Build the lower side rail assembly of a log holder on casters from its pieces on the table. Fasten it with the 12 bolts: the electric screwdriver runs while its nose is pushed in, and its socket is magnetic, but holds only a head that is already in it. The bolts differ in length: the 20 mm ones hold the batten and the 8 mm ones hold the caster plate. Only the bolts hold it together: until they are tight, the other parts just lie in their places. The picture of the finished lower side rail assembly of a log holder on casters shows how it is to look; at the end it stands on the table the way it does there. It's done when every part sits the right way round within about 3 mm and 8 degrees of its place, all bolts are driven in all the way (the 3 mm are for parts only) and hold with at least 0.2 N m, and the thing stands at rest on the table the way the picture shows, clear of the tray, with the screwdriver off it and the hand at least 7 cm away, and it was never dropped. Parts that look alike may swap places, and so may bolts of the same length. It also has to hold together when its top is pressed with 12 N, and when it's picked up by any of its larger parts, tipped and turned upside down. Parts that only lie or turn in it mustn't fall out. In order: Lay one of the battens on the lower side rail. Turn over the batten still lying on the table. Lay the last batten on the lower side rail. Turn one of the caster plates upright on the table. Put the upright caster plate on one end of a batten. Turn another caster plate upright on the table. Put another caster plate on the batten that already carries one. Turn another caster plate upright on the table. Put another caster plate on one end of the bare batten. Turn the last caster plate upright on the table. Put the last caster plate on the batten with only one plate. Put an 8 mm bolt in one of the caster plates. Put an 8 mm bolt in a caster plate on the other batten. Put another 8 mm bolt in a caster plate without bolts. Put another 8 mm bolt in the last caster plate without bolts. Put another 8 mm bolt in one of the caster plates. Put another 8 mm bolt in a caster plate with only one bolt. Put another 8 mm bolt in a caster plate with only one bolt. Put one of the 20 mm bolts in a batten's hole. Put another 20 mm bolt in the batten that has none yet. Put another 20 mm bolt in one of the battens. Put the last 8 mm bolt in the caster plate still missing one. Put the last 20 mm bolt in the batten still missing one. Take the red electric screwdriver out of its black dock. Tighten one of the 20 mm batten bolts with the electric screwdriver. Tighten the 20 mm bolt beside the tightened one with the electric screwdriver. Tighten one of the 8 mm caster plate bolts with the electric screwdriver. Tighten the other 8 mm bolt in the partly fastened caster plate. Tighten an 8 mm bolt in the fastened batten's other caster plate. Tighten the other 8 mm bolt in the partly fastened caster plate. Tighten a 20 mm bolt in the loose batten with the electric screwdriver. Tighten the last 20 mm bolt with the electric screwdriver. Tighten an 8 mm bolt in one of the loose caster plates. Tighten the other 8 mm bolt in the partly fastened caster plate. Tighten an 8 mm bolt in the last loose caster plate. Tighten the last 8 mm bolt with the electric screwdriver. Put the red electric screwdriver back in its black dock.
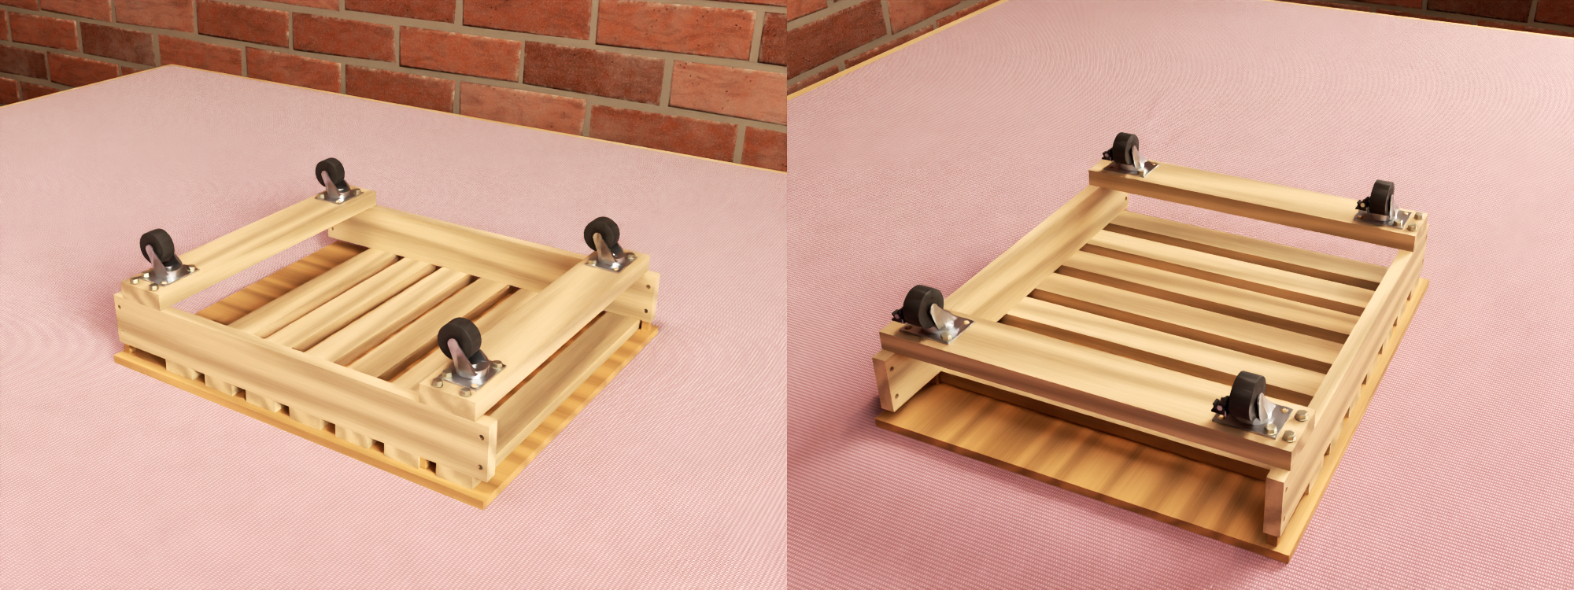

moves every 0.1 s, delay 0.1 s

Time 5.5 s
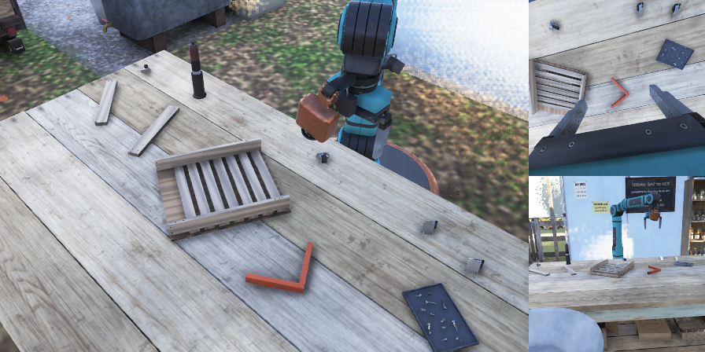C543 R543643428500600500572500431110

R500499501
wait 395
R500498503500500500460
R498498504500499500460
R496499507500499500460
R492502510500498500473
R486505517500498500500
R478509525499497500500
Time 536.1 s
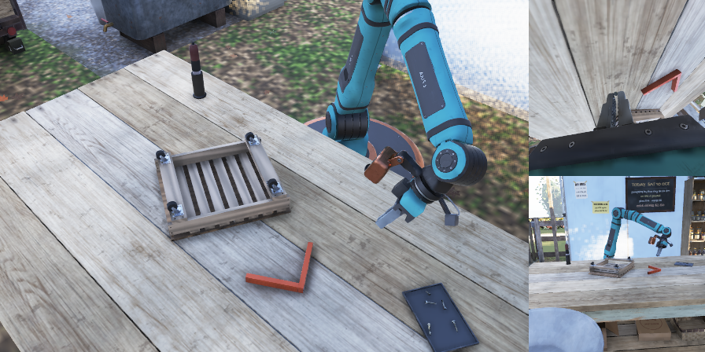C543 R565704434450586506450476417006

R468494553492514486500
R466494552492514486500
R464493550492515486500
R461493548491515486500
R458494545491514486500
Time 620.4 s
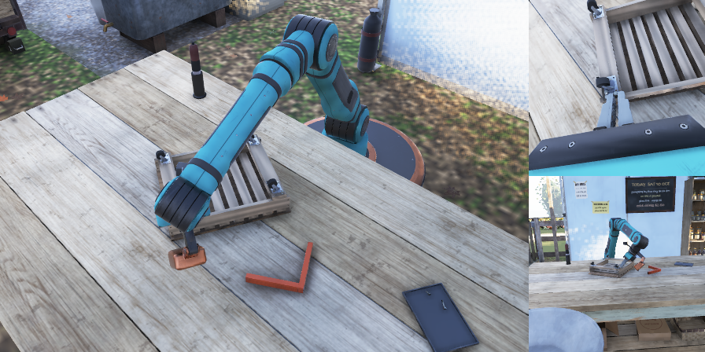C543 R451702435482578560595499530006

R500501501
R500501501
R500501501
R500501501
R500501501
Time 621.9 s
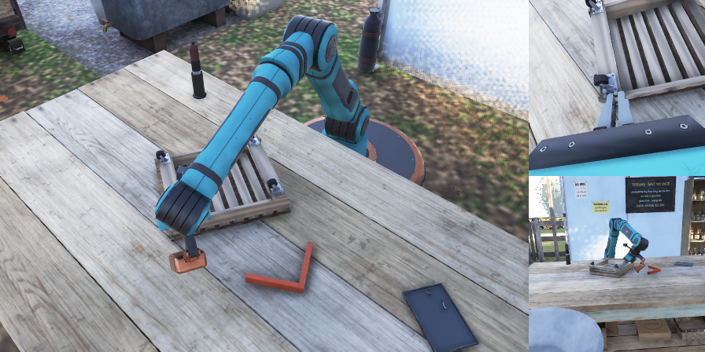C543 R451704434482578560595499530006

hold
hold
hold
hold
R500498501500500500504
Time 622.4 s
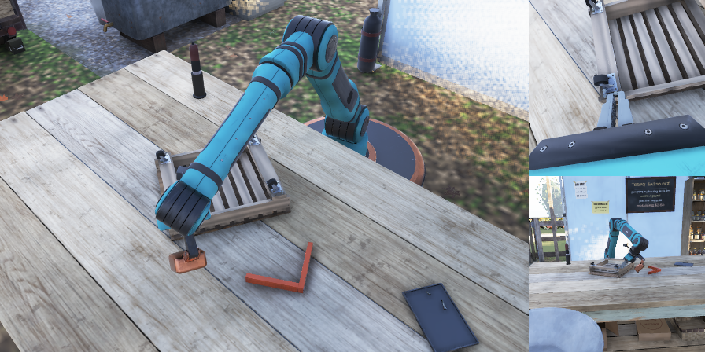C543 R451704434482578560595499530006

hold
hold
R500499502
R500498501
R501496500
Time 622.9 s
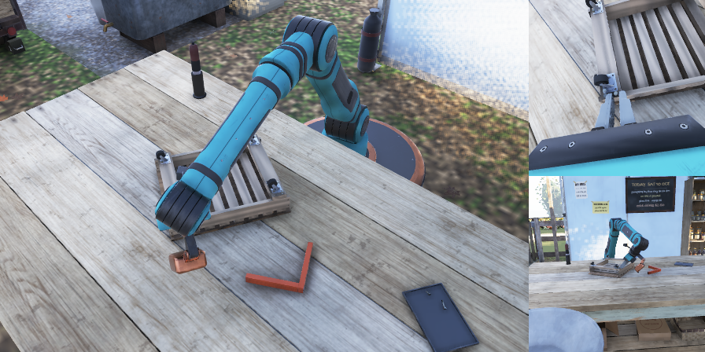C543 R451704434482578561595499530010

R501494499
R502492498
R501491497
R502491496
R501493498
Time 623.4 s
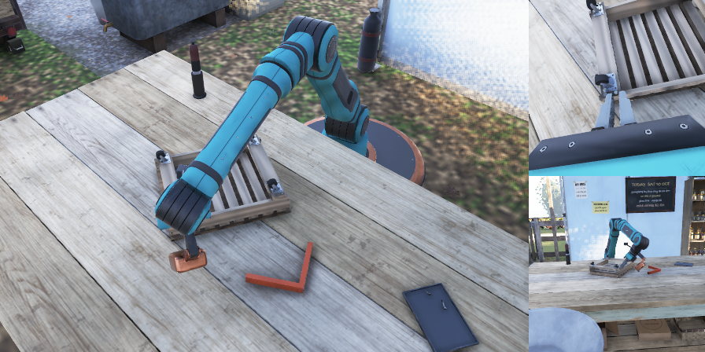C543 R452702433482578560595499530010

hold
R500497501
hold
hold
hold
hold
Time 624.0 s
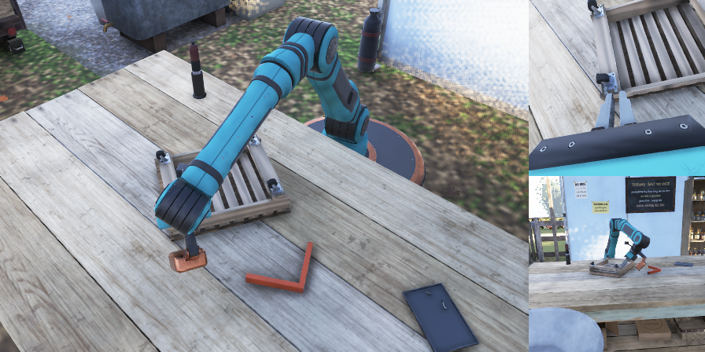C543 R452701432482578560595499530010

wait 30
R500497501
R500495501
R500492501
R500488502
R500484501
R500480501
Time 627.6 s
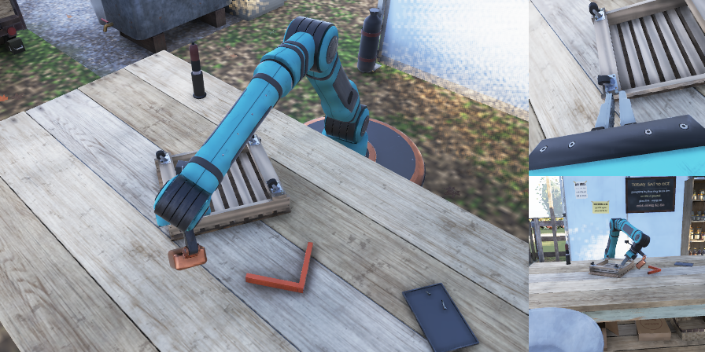C543 R452697432482578560595499530010

R501480501
R501482501
R501488501
R500493501
hold
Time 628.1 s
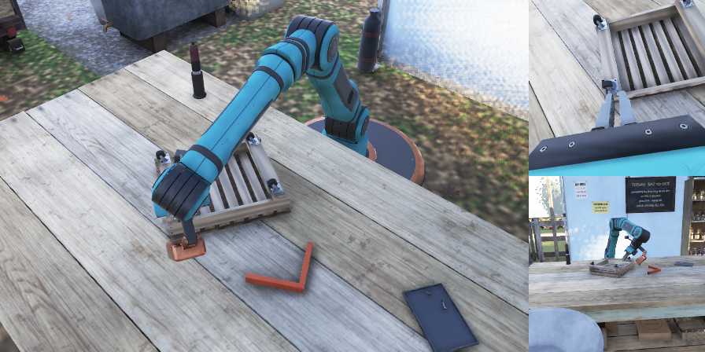C543 R452691432482578560595499530010

hold
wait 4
B500504500
B500511500
B500519500
B500526500
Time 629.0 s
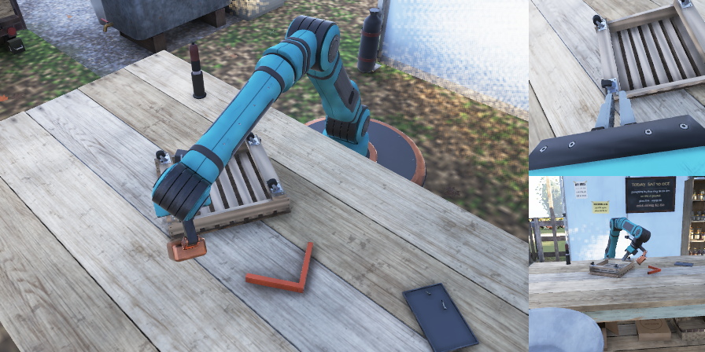C543 R454691430482578560595499530010

B500533500
B500540500
B500547500
B501552500
B501557500
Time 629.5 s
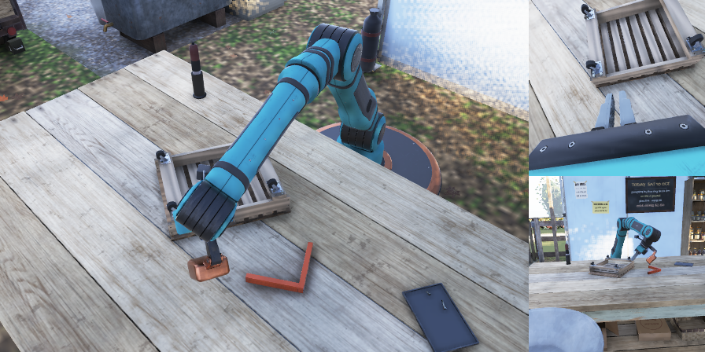C543 R469691416482578560595499530010

B500562500
B500566500
B500569500
B500571500
B500573500
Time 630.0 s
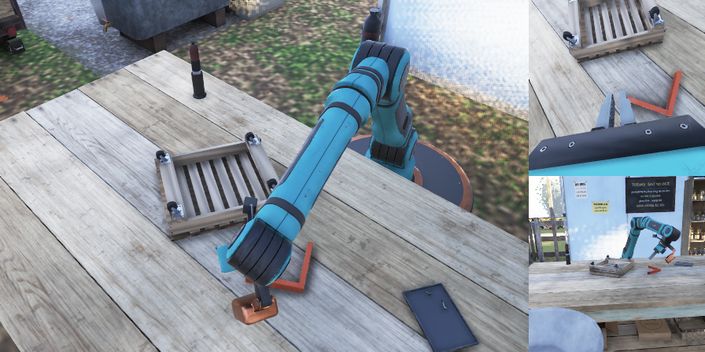C543 R493691392482578560595499530010

B501574500
B501574500
B500573500
B500571500
B500569500
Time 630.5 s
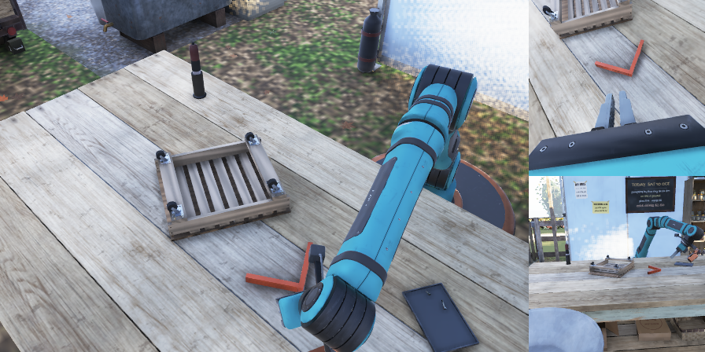C543 R521691365482578561595499530010

B501566501
B501563501
B500558500
B500553500
B500547500
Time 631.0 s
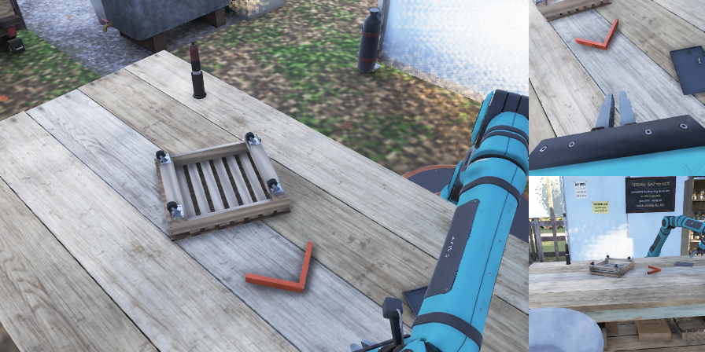C543 R545691342482577561595499530010

B500541500
B500535500
B500528500
B500520500
B500512500
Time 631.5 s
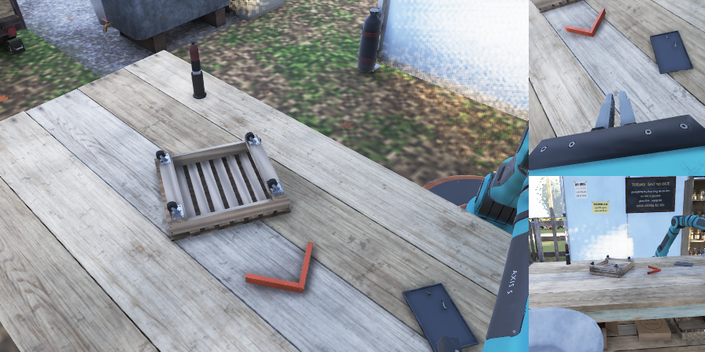C543 R559691328482577561595499530010

hold
hold
hold
hold
hold
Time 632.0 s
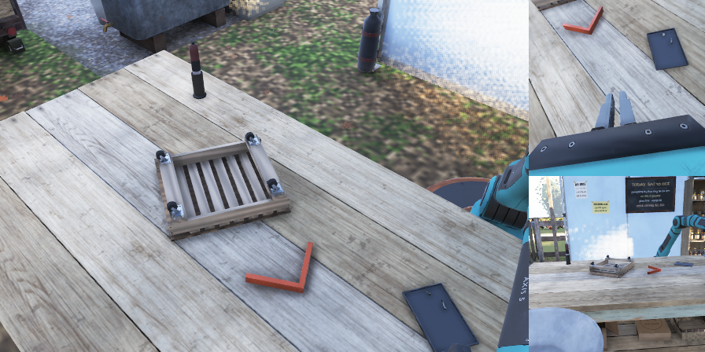C543 R561691327482578560595499530010

hold
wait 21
R500498502499501501500
R501498503498504504500
R502499506497508507500
R504502511495513512500
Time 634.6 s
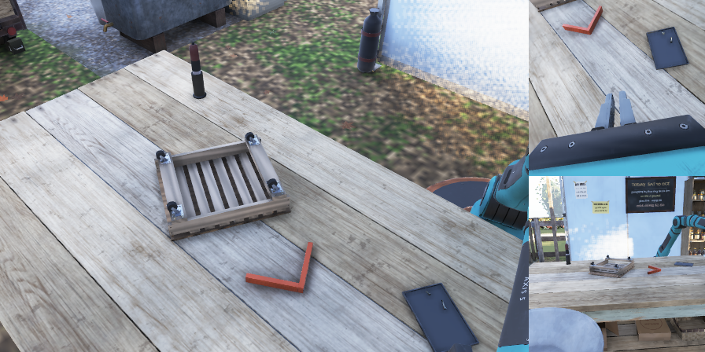C543 R561691328481578560596502528010

R506505516493517517500
R509507522491521521500
R512508527491523523500
R513508531490525524500
R514507532490525524500
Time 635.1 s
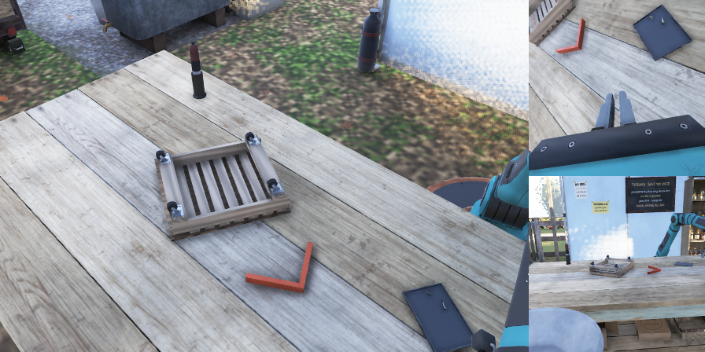C543 R564694336476578558595532496010

R514506533490525524500
R513505533490525524500
R513505532490525525500
R513504532490525525500
R514504532491524524500
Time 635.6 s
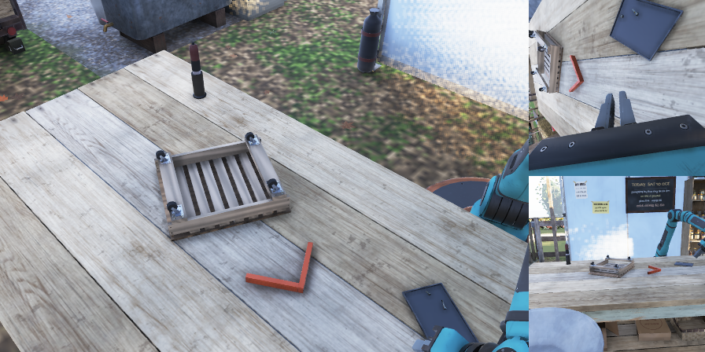C543 R571697351469576557566561455010

R513504532490524524500
R513504532490525524500
R513505533490525524500
R514505533491525524500
R514505532491525524500
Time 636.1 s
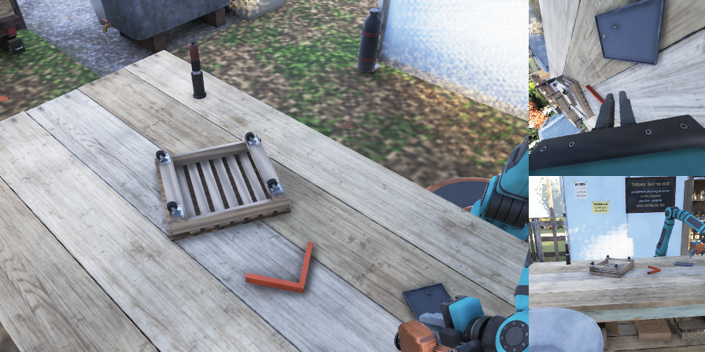C543 R577700365463571560516568429010

R514505532490525524500
R514505532490525524500
R513506532490525524500
R513508531491525524500
R512511530491525524500
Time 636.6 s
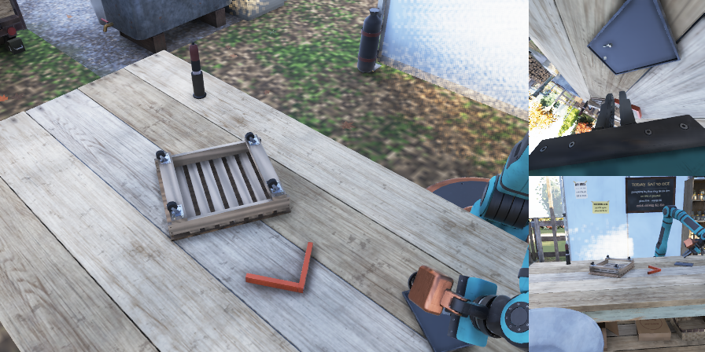C543 R584703380461566565462552424010

R512514529491525524500
R511517526490525524500
R509517522491525524500
R507516516491523522500
R504514510493519518500
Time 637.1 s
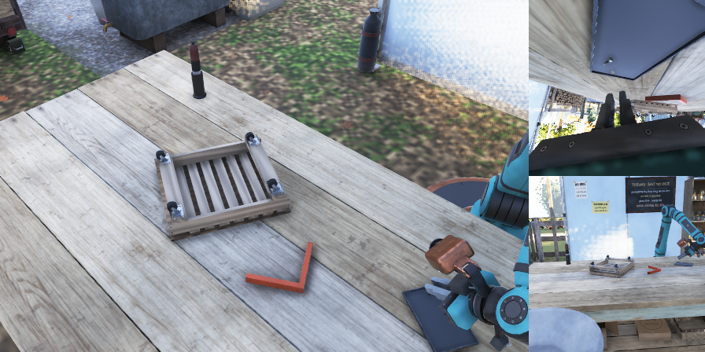C543 R589710391463560571420518443010

R503510506494514513500
R501508503497510509500
R501506502498505504500
R500504501
hold
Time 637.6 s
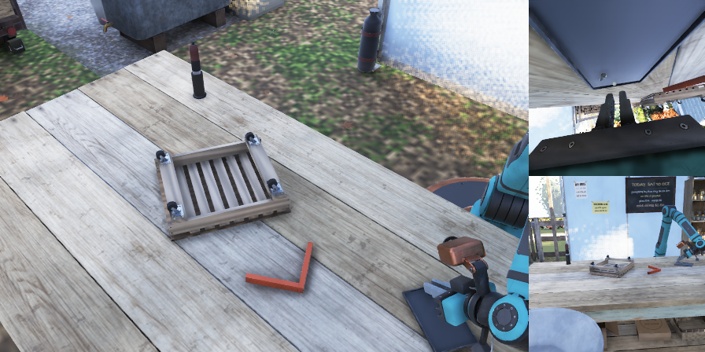C543 R590715393466559573410500457010

R500500501500500500500
hold
R500499500
hold
hold
hold
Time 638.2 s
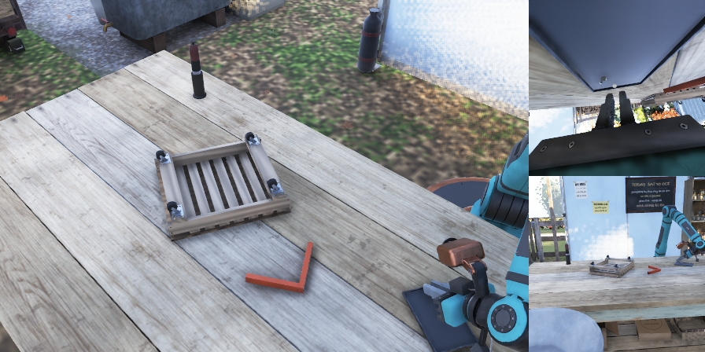C543 R590715393466559573410500457010

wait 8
R500501501
R500503501
R500504500
R500504500
R500503500
R500502501
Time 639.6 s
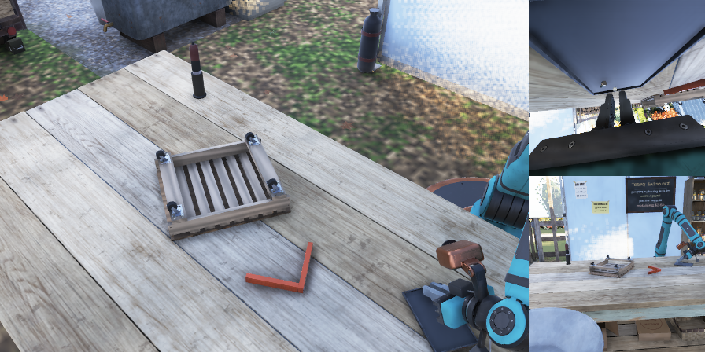C543 R589717393466559573409500457010

R500501501
R500501501
R501501501
R501501501
hold
